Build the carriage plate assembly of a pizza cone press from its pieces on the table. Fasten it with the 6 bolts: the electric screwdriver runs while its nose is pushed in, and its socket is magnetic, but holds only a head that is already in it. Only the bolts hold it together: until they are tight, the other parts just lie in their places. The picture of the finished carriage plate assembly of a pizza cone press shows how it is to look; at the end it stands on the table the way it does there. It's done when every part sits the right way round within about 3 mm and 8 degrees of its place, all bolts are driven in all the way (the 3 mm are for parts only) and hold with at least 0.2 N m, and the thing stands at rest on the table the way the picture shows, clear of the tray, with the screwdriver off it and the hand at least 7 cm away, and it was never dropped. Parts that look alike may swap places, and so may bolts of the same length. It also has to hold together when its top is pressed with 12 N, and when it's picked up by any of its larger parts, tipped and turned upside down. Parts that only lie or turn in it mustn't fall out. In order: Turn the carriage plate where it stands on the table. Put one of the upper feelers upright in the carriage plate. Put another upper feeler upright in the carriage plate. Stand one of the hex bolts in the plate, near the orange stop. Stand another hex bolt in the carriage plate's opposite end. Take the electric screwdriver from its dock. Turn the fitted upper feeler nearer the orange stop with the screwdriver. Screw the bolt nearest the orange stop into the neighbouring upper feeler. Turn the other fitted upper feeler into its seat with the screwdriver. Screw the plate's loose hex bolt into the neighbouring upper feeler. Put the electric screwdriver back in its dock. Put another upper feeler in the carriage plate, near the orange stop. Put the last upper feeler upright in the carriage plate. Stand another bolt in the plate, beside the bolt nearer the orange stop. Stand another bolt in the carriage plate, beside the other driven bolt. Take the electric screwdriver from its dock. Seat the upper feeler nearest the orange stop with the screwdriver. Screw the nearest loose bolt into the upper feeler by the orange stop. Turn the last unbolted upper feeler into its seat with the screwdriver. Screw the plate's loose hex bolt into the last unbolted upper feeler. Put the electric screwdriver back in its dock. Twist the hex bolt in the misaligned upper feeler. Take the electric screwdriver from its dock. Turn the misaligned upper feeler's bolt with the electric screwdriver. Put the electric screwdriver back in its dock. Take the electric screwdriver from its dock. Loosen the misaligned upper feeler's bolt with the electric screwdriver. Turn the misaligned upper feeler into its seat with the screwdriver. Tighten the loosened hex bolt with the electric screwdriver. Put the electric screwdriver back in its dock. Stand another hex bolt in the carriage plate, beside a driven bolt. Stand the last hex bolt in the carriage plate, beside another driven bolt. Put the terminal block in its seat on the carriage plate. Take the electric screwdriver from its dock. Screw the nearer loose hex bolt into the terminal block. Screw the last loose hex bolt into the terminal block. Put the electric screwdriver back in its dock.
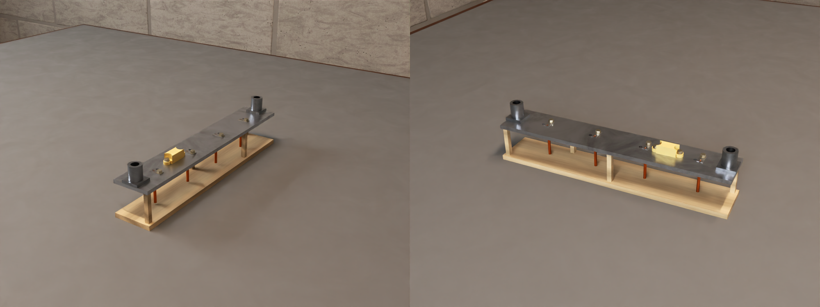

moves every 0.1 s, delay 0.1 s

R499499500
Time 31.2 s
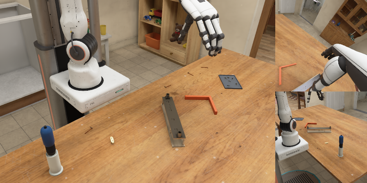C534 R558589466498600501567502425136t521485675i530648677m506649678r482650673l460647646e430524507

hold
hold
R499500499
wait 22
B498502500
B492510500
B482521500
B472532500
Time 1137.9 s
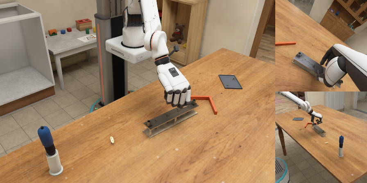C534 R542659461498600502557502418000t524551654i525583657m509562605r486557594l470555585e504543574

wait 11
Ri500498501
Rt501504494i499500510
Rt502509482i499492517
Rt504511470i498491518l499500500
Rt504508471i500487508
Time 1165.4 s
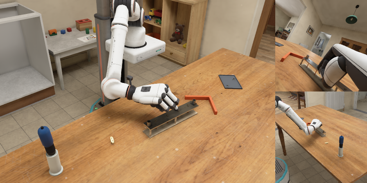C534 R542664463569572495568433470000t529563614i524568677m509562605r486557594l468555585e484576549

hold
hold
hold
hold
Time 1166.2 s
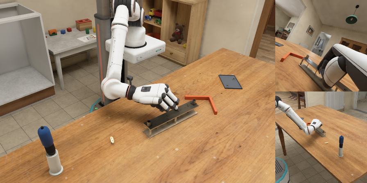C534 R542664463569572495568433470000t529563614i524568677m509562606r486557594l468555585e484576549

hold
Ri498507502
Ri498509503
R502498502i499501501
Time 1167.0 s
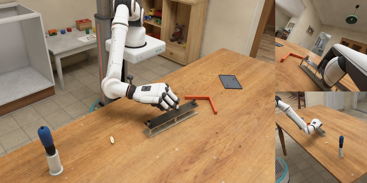C534 R542663463569572495568433470000t529563614i524570678m509562605r486557594l468555585e484575549

R496491497
R496493499
hold
R499498501
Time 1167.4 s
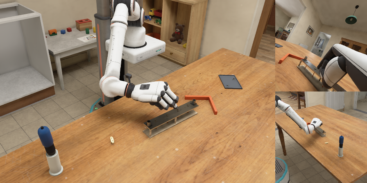C534 R541661462569572495568433470000t529563614i525568677m509562605r486557594l468555585e483575550

Ri500501500
hold
hold
Ri500499500
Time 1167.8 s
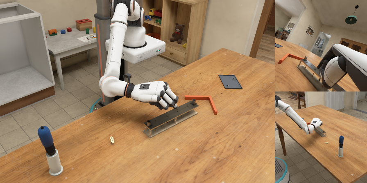C534 R541660462569572495568433470000t529563614i525568677m509562606r486557594l468555585e483575550

Ri500498500
Ri500499500
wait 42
R501500502
R502500503
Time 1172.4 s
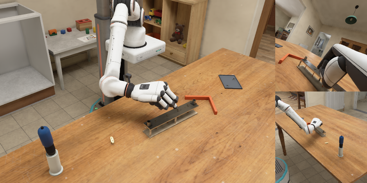C534 R541660462569572495568433470000t529563614i525568677m509562605r486557594l468555585e483575550

R505501504
R506501504
R507501505
R506500505
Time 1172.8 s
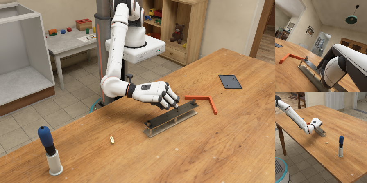C534 R542661463569572495568433470000t529563614i525568677m509562606r486557594l468555585e484574550

R504501504
R502502502
R500502501
hold
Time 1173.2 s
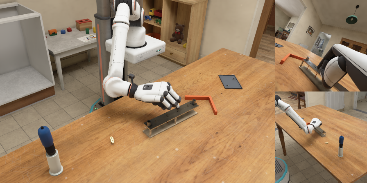C534 R544662464569572495567433470000t529563614i525568677m509562605r486557594l468555585e485574550

hold
R500499502
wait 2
R500499501
hold
R500500501
Ri499500500
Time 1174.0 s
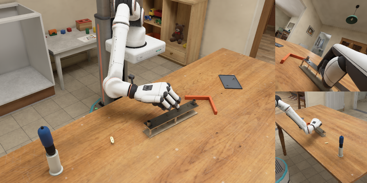C534 R544663464569572495568433470000t529563614i525568677m509562605r486557594l468555585e485574550

R500501501
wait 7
Ri500499500
hold
hold
hold
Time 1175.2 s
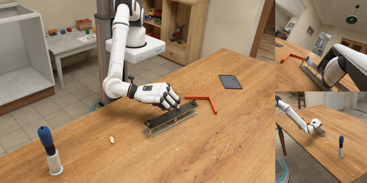C534 R544663464570572495567433470000t529563614i524569677m509562606r486557594l468555585e485575550

Ri500498499
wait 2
Ri500501500
hold
R500499502i499502501
Ri499503501
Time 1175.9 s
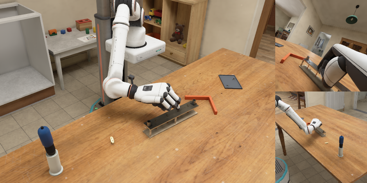C534 R544663464569572495567433470000t529563614i524570677m509562606r486557594l468555585e485575550

Ri500501500
Ri501494498
hold
hold
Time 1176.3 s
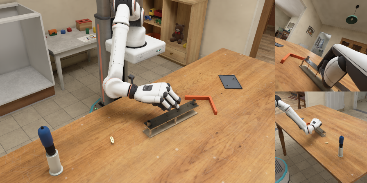C534 R544663464569572495567433470000t529563614i525567677m509562605r486557594l468555585e485575550

R500500501
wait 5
Ri500499500
Ri499500500
Ri499500500
Ri500499500
hold
hold
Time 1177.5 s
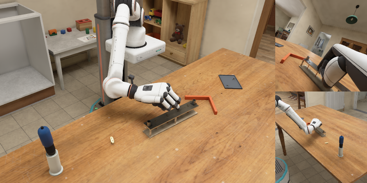C534 R544663464569572495567433470000t529563614i524568677m509562606r486557594l468555585e485575550

hold
Ri500498499
Ri500497499
Ri501496499
Ri500498499
Ri500497499
hold
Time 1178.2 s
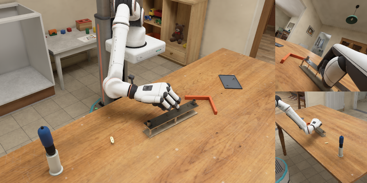C534 R544663464570572495567433470000t529563614i525567677m509562605r486557594l468555585e485575550

Ri499500500
Ri500499500
hold
hold
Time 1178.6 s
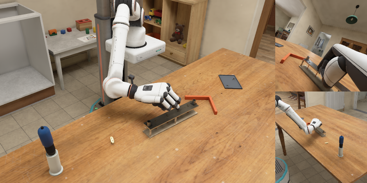C534 R544663464569572495567433470000t529563614i524568677m509562606r486557594l468555585e485575550

hold
hold
Ri500497499
hold
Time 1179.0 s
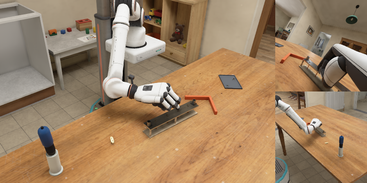C534 R544663464569572495567433470000t529563614i524568677m509562606r486557594l468555585e485575550

Ri500498499
Ri500498499
hold
Ri500499500
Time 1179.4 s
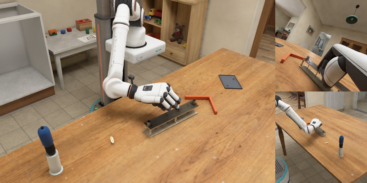C534 R544663464569572495568433470000t529563614i525567676m509562606r486557594l468555585e485575550

hold
Ri500501500
Ri500501500
hold
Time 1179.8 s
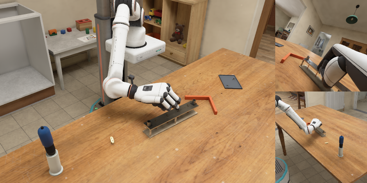C534 R544663464569572495568433470000t529563614i525567676m509562606r486557594l468555585e485575550

hold
hold
hold
hold
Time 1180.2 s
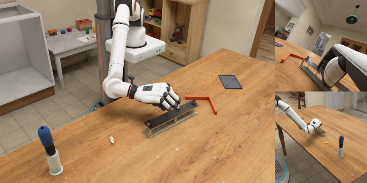C534 R544663464569572495568433470000t529563614i525568676m509562606r486557594l468555585e485575550

hold
hold
hold
hold
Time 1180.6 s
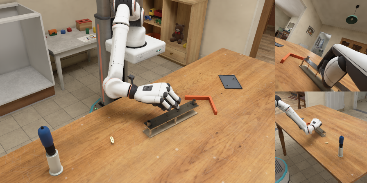C534 R544663464569572495568433470000t529563614i525568676m509562606r486557594l468555585e485575550

R500499502
R500500503
R499500503i499503501
R498501502i499504501
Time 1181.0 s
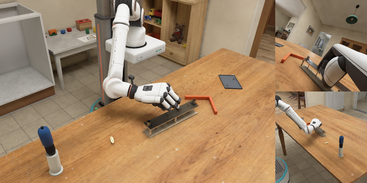C534 R544664464569572495568433470000t529563614i525568677m509562606r486557594l468555585e485575550

R498501501i499503501
R499501499i499503501
R500500498i499503501
R501500499i501496499
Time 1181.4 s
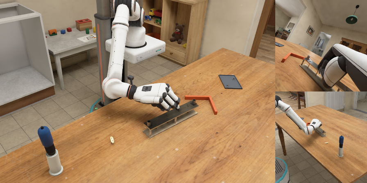C534 R543664464569572495568433470000t529563614i524573678m509562606r486557594l468555585e484575549

R502499499
R503500500
R503500501i501495498
R503500502i501495498
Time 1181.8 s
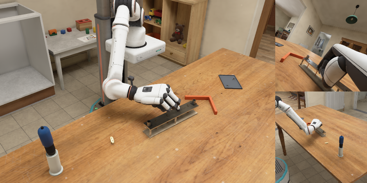C534 R544664463570572495567433470000t529563614i524571678m509562606r486557594l468555585e485576549

R503501502i501494498
R502501503i501493498
R502501504i500495498
R501501505
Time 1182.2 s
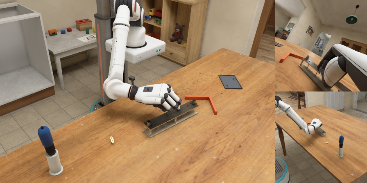C534 R545664463570572495567433470000t529563614i525568677m509562606r486557594l468555585e485576549

R501501505i500497499
R499501505i501495498
R499501504i501494498
R498501503i500496498
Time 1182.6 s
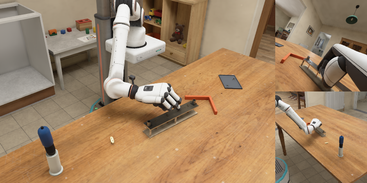C534 R545664464570572495567433470000t529563614i524567677m509562606r486557594l468555585e485575550

R497501502i501496498
R497501502i500497498
R497501501i501495498
R498500499i500497499
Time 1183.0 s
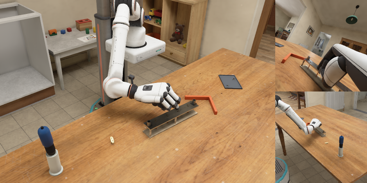C534 R544664465570572495567433470000t529563614i525565675m509562606r486557594l468555585e485574550

R498500498i501495498
R499501498i501494498
R500501499i501493497
R500501499i501492497
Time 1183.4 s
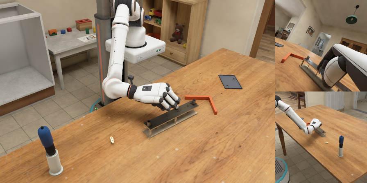C534 R544664464570572495567433470000t529563614i525565675m509562606r486557594l468555585e484575549

R501501499i501491496
R502501499
R502501501i501492497
R502501502
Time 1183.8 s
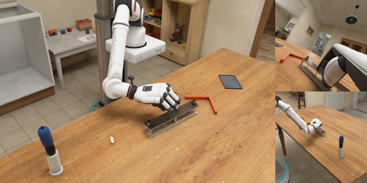C534 R544663463570572495567432470000t529563614i526561674m509562606r486557594l468555585e485576549

R503501503
R503500503i501496498
R503501504i500500499
R503501504i499502500
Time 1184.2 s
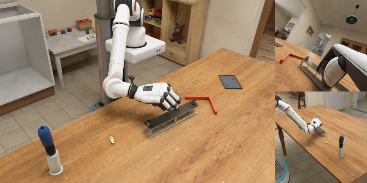C534 R544663463570572495567433470000t529562614i526560674m509562606r486557594l468555585e485575550

R501500504i499505501
R500500504i499506502
R499500503i499507502
R498500502i498507502
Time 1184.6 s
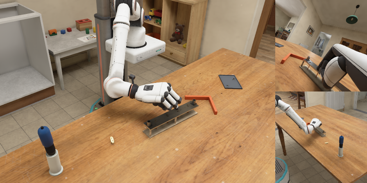C534 R545663465569572495568433470000t529562614i526560674m509562606r486557594l468555585e485574550

R498500502i498507502
R498500501i498508502
R497500500i498508502
Ri498508502
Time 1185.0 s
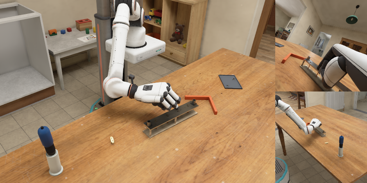C534 R544664465569572495567433470000t529562614i525563675m509562606r486557594l468555585e485574550

R499500499i499505501
R500500498i499505502
R500500498i499506502
R501500498
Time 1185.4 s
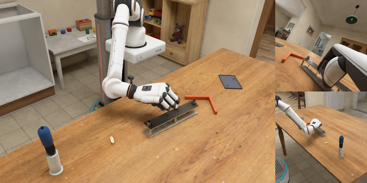C534 R543664464570572495567433470000t529563614i525564676m509562606r486557594l468555585e484575550

R503500499i498507502
R504500499i498508502
R505500500
R506501501i498508502
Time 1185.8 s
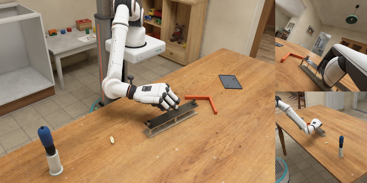C534 R543663463569572495567433470000t529563614i525566676m509562606r486557594l468555585e484576549

R505501503i498509503
R504501504i498509503
R503500504
R502499504i499502500
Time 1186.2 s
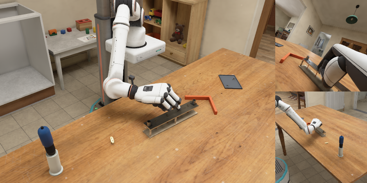C534 R545664463569572495568433470000t529563614i524573678m509562606r486557594l468555585e485575549

R500498503i501495499
R499499503i501494498
R498500503i501494498
R497501503
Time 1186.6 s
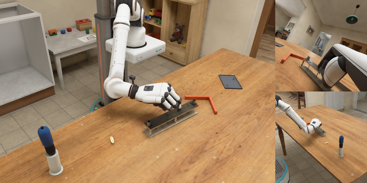C534 R545664464569572495567433470000t529563614i524572678m509562606r486557594l468555585e485575550

R497501502i501495499
R497500501
R498500500i501493498
R499501499i500495498
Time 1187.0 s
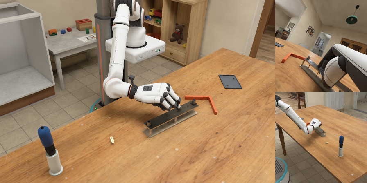C534 R544664465570572495567433470000t529563614i524573678m509562606r486557594l468555585e485575550

R500501499i501493498
R501501500i501493498
Ri501492497
R501501501
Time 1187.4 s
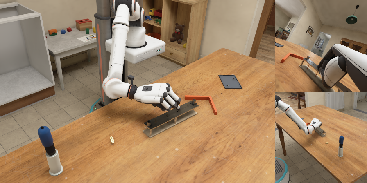C534 R544664464570572495567432470000t530563614i524571678m509562606r486557594l468555585e485575549

R501500502
Ri500498499
hold
Ri500499500
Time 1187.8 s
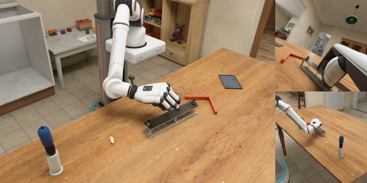C534 R544663464570572495567433470000t529562614i525565676m509562606r486557594l468555585e485575550

Ri500499500
hold
R501500501i499502501
Ri499505502
